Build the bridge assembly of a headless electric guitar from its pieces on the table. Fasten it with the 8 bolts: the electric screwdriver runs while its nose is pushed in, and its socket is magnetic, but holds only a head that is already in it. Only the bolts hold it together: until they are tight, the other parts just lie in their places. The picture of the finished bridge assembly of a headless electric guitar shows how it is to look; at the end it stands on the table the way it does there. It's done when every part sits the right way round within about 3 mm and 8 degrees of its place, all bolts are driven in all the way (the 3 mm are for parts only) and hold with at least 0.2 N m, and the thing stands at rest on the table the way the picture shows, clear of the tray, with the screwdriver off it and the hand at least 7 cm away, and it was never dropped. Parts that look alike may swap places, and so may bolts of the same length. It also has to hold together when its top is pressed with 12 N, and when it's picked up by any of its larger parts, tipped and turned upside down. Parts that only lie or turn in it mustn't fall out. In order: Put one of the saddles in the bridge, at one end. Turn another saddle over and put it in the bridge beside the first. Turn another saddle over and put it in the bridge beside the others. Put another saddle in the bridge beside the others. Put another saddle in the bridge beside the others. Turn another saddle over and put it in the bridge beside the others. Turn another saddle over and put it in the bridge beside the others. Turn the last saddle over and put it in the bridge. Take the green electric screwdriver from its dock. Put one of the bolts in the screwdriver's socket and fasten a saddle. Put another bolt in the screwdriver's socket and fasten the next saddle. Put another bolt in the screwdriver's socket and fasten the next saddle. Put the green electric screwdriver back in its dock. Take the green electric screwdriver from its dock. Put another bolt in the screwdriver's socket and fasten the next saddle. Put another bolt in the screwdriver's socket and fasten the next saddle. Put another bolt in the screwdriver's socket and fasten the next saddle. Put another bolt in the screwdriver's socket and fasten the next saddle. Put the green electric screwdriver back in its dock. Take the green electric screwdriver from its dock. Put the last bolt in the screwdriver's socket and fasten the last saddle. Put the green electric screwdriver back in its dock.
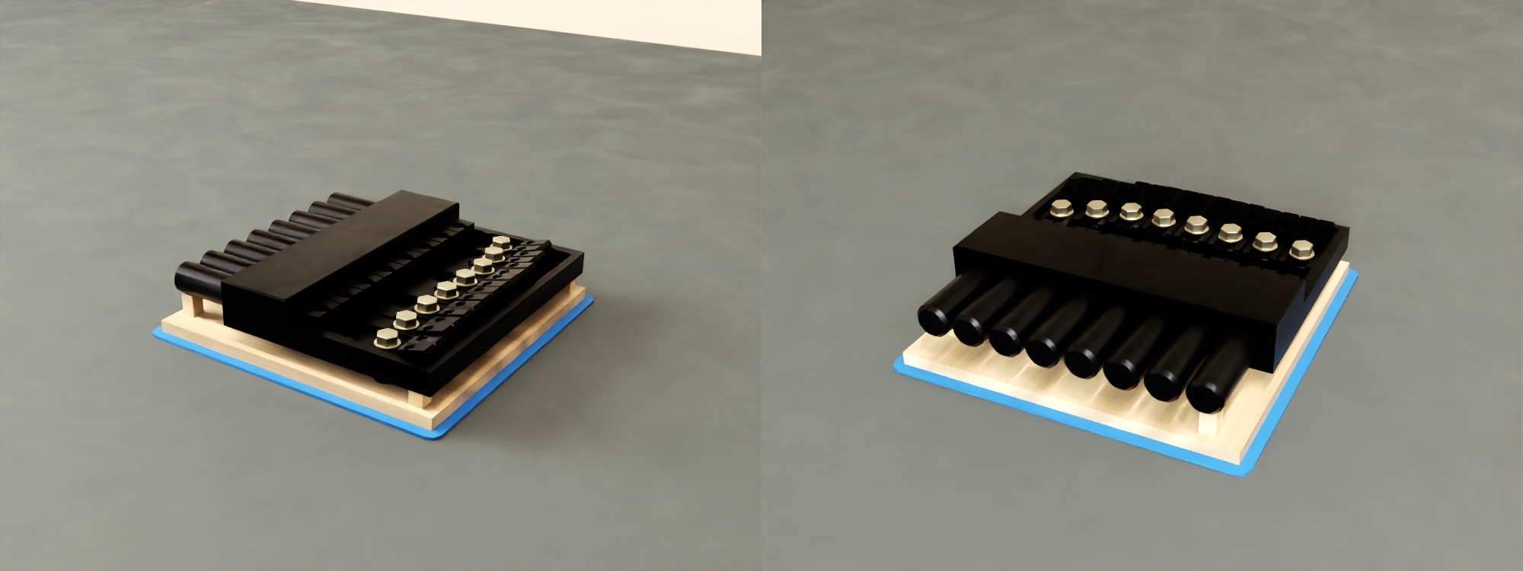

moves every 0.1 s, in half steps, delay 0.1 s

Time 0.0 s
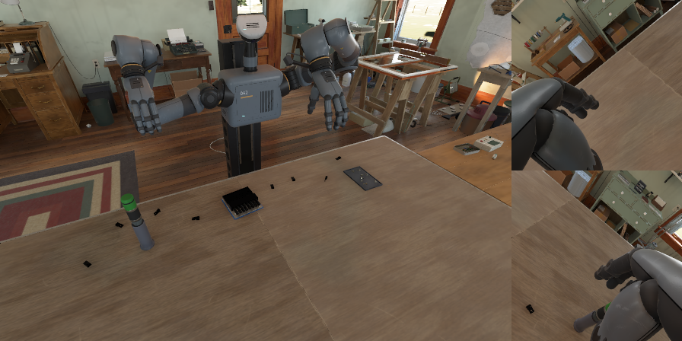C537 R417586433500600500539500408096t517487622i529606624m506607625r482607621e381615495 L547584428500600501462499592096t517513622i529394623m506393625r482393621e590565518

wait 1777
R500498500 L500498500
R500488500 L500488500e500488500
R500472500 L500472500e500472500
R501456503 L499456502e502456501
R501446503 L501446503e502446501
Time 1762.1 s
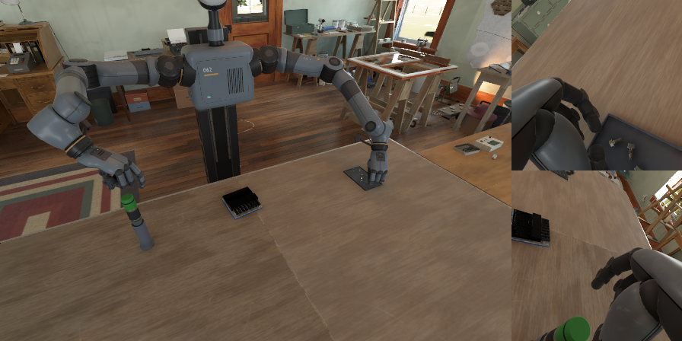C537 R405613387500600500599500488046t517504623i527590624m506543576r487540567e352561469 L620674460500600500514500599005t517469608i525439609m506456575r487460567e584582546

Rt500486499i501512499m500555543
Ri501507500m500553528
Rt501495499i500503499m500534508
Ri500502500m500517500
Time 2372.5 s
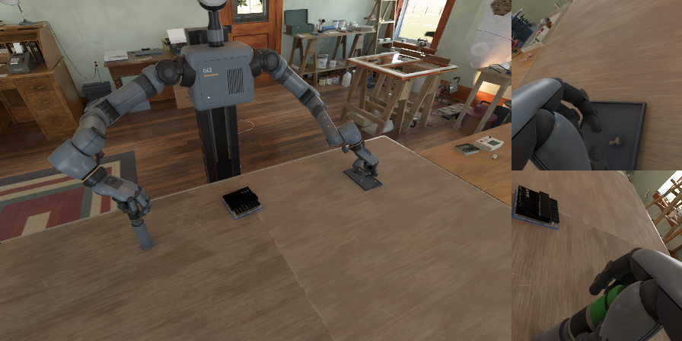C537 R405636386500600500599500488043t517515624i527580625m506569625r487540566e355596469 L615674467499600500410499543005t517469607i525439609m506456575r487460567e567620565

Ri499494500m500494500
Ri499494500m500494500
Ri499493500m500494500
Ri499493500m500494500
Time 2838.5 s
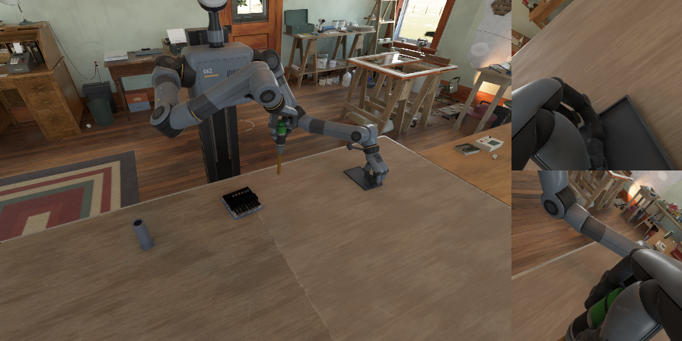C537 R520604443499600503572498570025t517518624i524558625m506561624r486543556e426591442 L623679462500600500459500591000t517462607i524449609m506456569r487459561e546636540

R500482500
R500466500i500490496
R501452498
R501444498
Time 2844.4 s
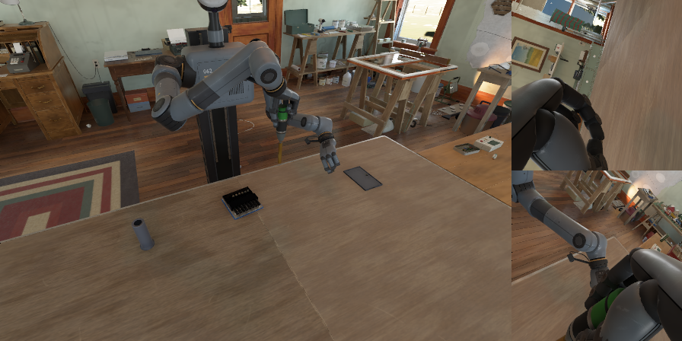C537 R520591443499600504572498570025t517518624i524558625m506561624r486543556e429584440 L575660458541577451539533586000t517462607i524449609m506456569r487458561e525643574

L443486495479528488500
L443486495477528488500
L443486496477528488500
L443486496478528490500e543472536
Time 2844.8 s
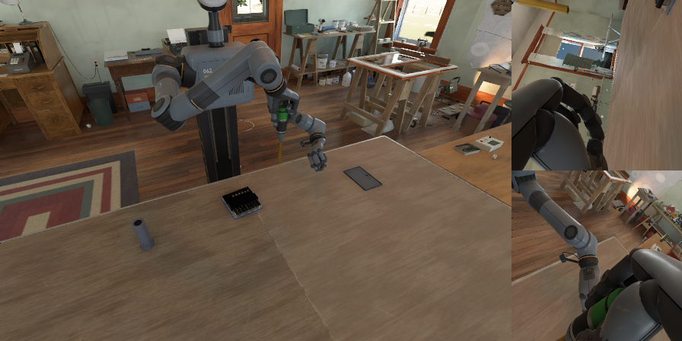C537 R520591443499600503572498570025t517518624i524558625m506561624r486543556e429584440 L563657456536564432559541570000t517462607i524449609m506456569r487458561e528639584

L443486496477528492500
L441486496477528492500
L443486496477528492500e515490505
L443484495475528493500
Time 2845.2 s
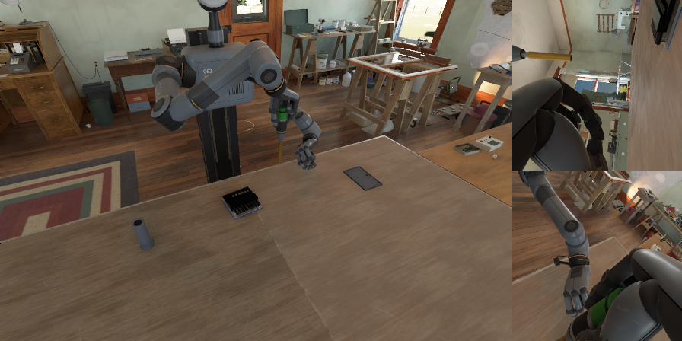C537 R520591443499600503572498570025t517518624i524558625m506561624r486543556e429584440 L551654455525549417574546549000t517462607i524449609m506456569r487459561e536633590

L442484492474530495500
L442484492475530498500
L444484493474530499500
L444482493474528499500
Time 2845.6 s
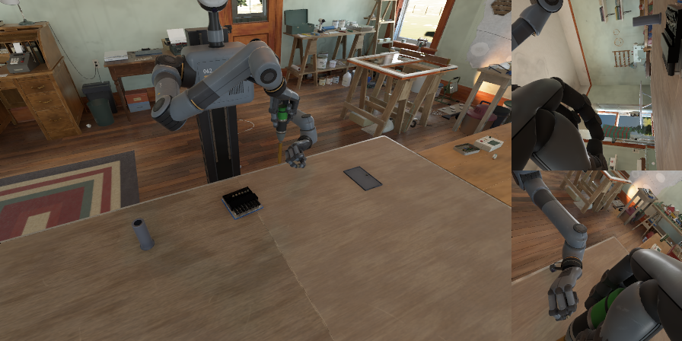C537 R520591443499600503572498570025t517518624i524558625m506561624r486543556e429584440 L538650453508532406583550524000t517462607i524449609m506456569r487459561e532636587

L444482493474528499500
L444484493475530502500
L450488493479526504500
L461492494483520503500
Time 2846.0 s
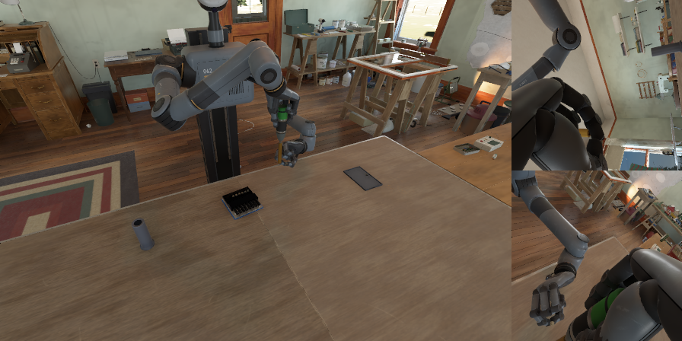C537 R520591443499600503572499570025t517518624i524558625m506561624r486543556e429584440 L526646451488513402585553497000t517462607i524449609m506456569r487459561e527640580

L471494483488514501500
L479494458
L488498449e516508454
L493500457
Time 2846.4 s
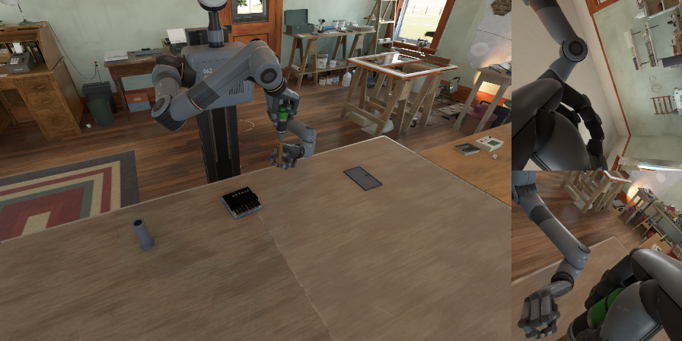C537 R520591443499600503572499570025t517518624i524558625m506561624r486543556e429584440 L520644445480506402584553486000t517462607i524449609m506456569r487459561e527643572

L495500476
L497498492
hold
hold
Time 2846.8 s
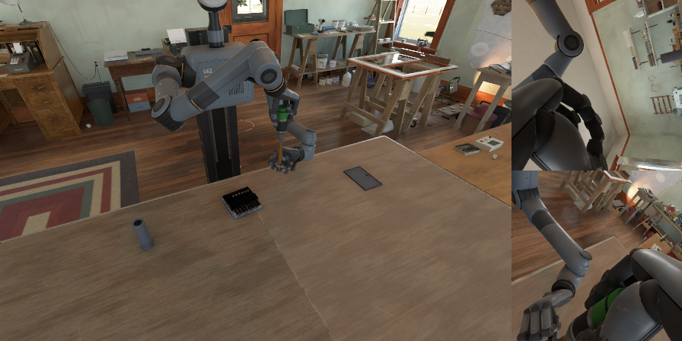C537 R520591443499600503572498570025t517518624i524558625m506561624r486543556e429584440 L519644440480506402584553486000t517462607i524449609m506456569r487459561e529643567

hold
hold
hold
hold
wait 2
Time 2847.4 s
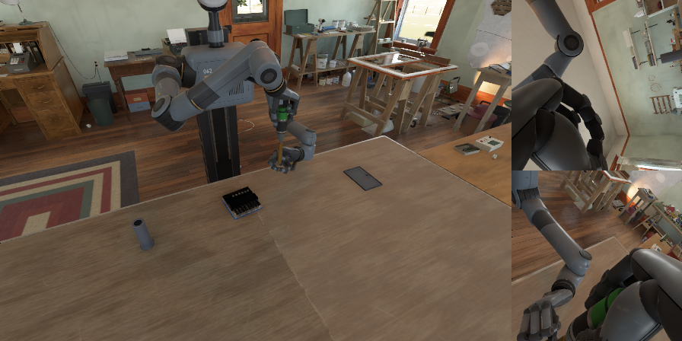C537 R520591443499600503572498570025t517518624i524558625m506561624r486543556e429584440 L519645440480507402584553487000t517462607i524449609m506456569r487458561e529643567

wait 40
Rm500482490
hold
hold
Ri500491497
hold
hold
Ri500490497
hold
hold
hold
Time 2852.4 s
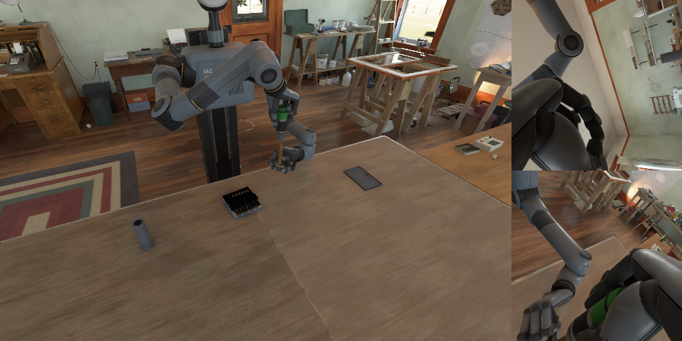C537 R520591443499600503572498570025t517518624i524558625m506561624r486543556e429584440 L519645440480507402584553487000t517462607i524449609m506456569r487459561e529643567

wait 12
Ri500490496
Ri500490496
hold
hold
hold
hold
hold
hold
hold
hold
hold
Li500504497
hold
hold
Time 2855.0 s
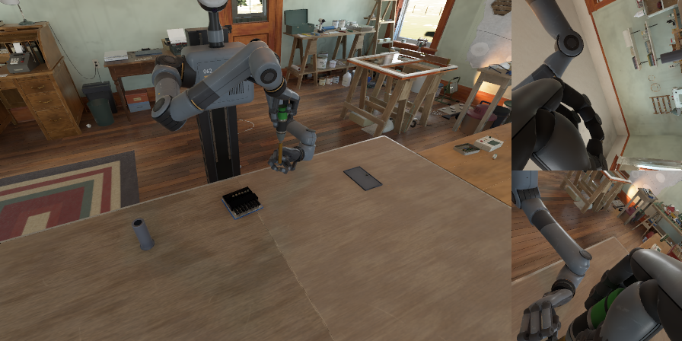C537 R520591443499600503572498570025t517518624i524558625m506561624r486543556e429584440 L519645440480507402584553487000t517462607i524449609m506456569r487459561e529643567

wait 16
Rm500482491 Lt502496499
hold
hold
hold
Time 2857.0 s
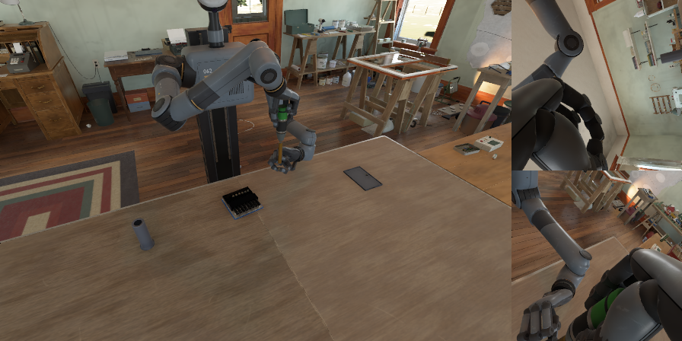C537 R520591443499600503572498570025t517518624i524558625m506561624r486543556e429584440 L519645440480507402584553487000t517462607i524449609m506456569r487459561e529643567

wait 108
L501496498
L501486494
L501476492
L500474496
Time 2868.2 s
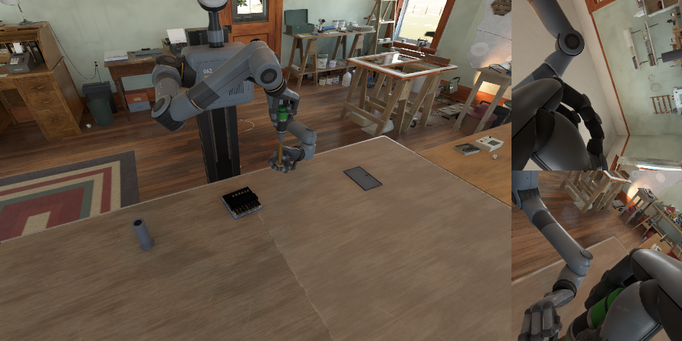C537 R520591443499600503572498570025t517518624i524558625m506561624r486543556e429584440 L519643439480507402584553487000t517461607i524449609m506456569r487458561e529643567

L498478499
L498482499
L500486500
L502490501
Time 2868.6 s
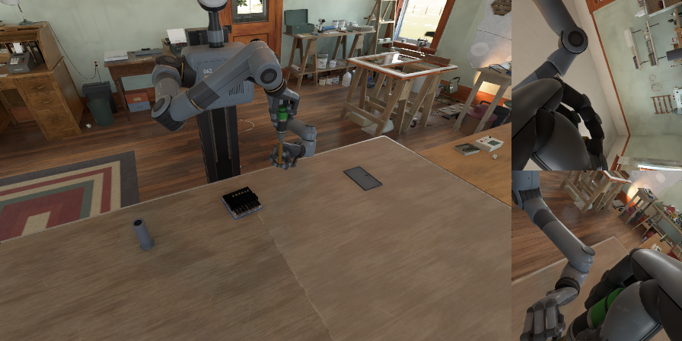C537 R520591443499600503572498570025t517518624i524558625m506561624r486543556e429584440 L519638439480507402584553487000t517461607i524449609m506456569r487458561e530643566

L501494503
hold
hold
hold
hold
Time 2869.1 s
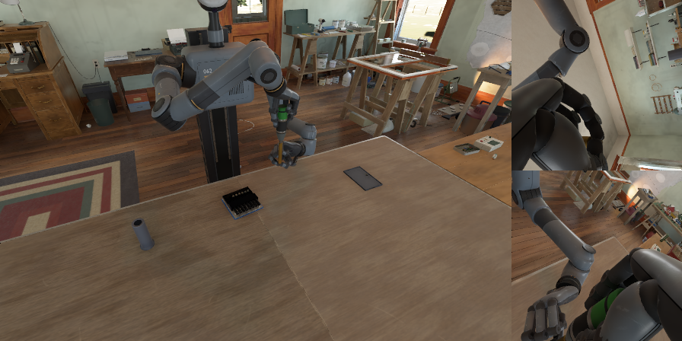C537 R520591443499600503572498570025t517518624i524558625m506561624r486543556e429584440 L520637439480507402584553487000t517461607i524449609m506456569r487459561e530643567

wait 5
R500498500500502500500
R500498500500514500500
R502500501500526500500
R503500499500532500500 L498498499
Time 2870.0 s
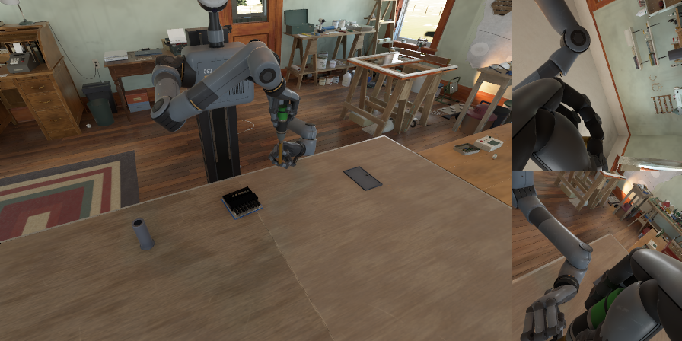C537 R520591443499600504576498565025t517518624i524558625m506561624r486543556e428585440 L520637439480507402584553487000t517462608i524449609m506456569r487459561e530643567

R503498499500534500500
R507498505497534503500
R508500512492534503500
R500500515490534498500
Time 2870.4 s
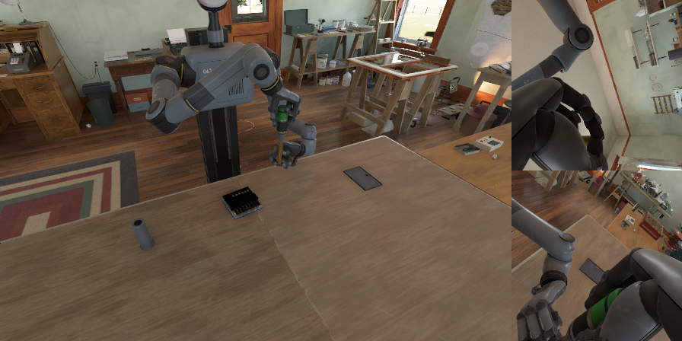C537 R521592443498600503590500544025t517518624i524558625m506561624r486543556e424586440 L519637439480507402584553487000t517462608i524449609m506456569r487459561e530643567

R491500511493534490500 Lt501497498
R484500502499532487500
R483500490506532487500
R488500484510532491500
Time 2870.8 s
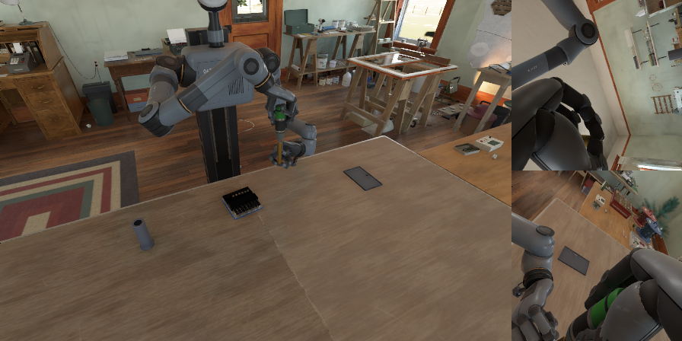C537 R520592444505600499598495520025t517518624i524558625m506561624r486543556e417589440 L519637439480507402584553487000t517462607i524449609m506456569r487459561e530643567

R496500481513532495500 Li500504498
R503500479513534499500
R509498480513534506500
R515498485510532511500
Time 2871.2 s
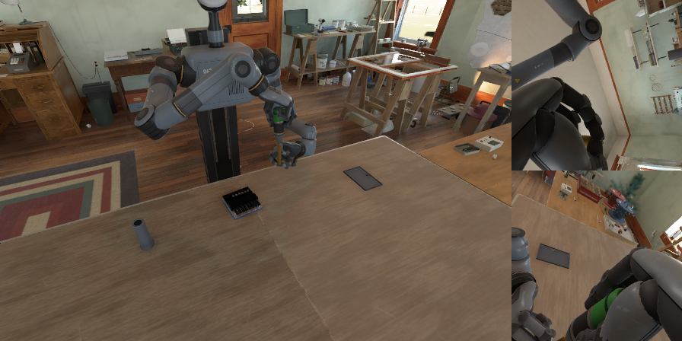C537 R520592440508599507600492494025t517518624i524558625m506561624r486543556e413592440 L519637439480507402584553487000t517462607i524450609m506456569r487459561e530643567

R520500489507532514500
R521500498501532513500
R520500504494534513500
R515498511491534511500
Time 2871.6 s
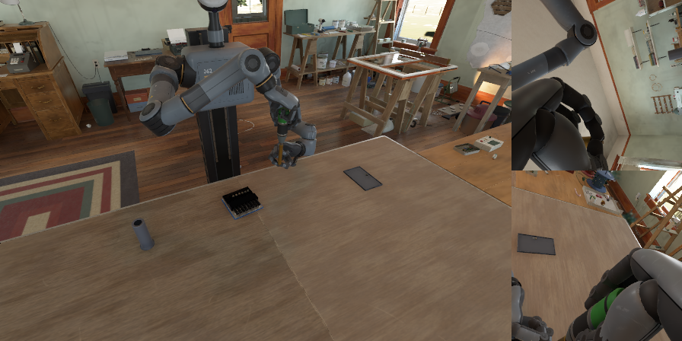C537 R524592438501600510595502470025t517518624i524557625m506561624r486543556e418588440 L519637439480507402584553487000t517463608i524450609m506456569r487459561e530643567

R509498515488530508500 Lt502495498m500500499
R503498519486518502500 Lt502494498i500504497r500500499
R497498521486506498500 Lt502494497i500505497m500500498r500500498
R487498518488500493500 L499500502t501493497m500500498
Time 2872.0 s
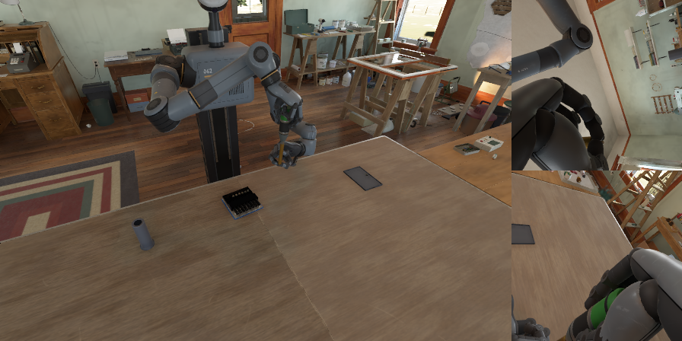C537 R525592440498600501588503453025t517518624i524558625m506561624r486543556e423585439 L519637439480507402583553487000t518463608i524450609m506456568r487458560e530643567

R484498512493500490500 Lt501493496i499506496m500500497r500499498
R481498503500500491500 Lr500499498
R484498493504500491500 Lm500499498
R495500487508500497500
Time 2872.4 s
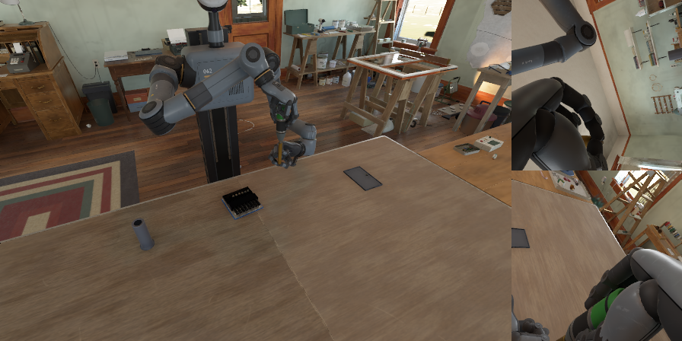C537 R522592442504600497588495453025t517518624i524558625m506561624r486543556e419587439 L519637439480507402584553487000t517462608i524450609m506456565r487458558e530643567

R505500485510500502500 Lm500499499r500500499
hold
hold
hold
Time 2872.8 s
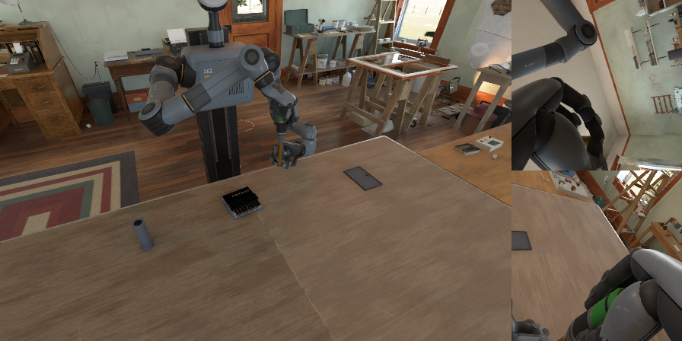C537 R523592440504600503588498453025t517518624i524557625m506561624r486543556e418588439 L520638439480507402584553487000t517462608i524450609m506455564r486458557e530643567

R497498501500500500500
hold
Re519532511
hold
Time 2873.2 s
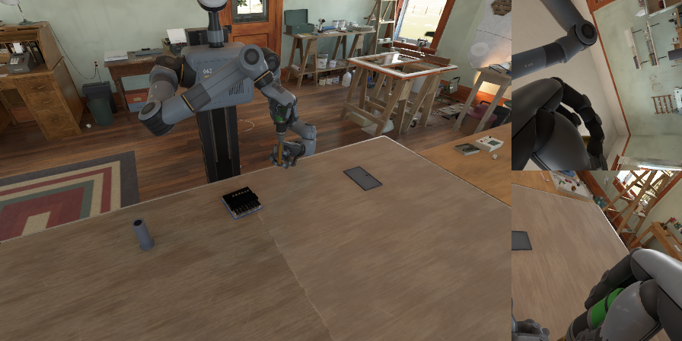C537 R522592440504600502588498453025t517518624i524557625m506561624r486543556e418588439 L519637439480507402584553487000t517462608i524450609m506455564r486458557e530643567

hold
R500498500
hold
Lt502494497i500505496
